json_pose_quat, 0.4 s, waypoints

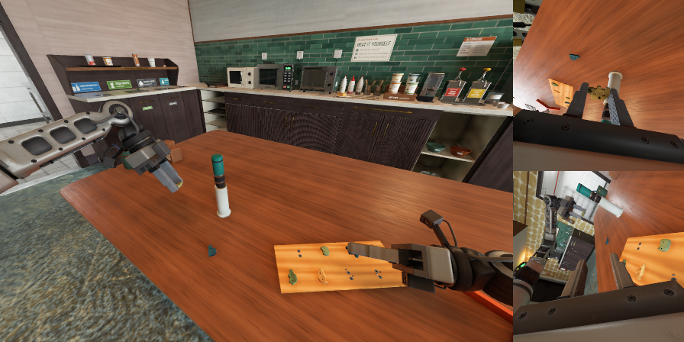R 411 -65 130, 0 99 -16, 65 -12 -75, 39. L 421 395 164, 12 -48 -87, 88 46 -13, 34. Base. Head 22 31. Camera 124 33 447, 80 32 -51, 37 -93 0
{"right": {"position": [0.411, -0.065, 0.130], "rotation": [0.607, -0.716, -0.263, -0.222], "gripper": 0.039}, "left": {"position": [0.421, 0.395, 0.164], "rotation": [0.179, 0.484, 0.837, -0.183], "gripper": 0.034}, "base": [0.000, 0.000, 0.000], "head": [0.380, 0.532]}

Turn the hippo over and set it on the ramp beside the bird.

{"right": {"position": [0.395, -0.035, 0.143], "rotation": [0.662, -0.660, -0.251, -0.252]}, "left": {"position": [0.416, 0.296, 0.185], "rotation": [0.173, 0.286, 0.871, -0.360], "gripper": 0.024}}
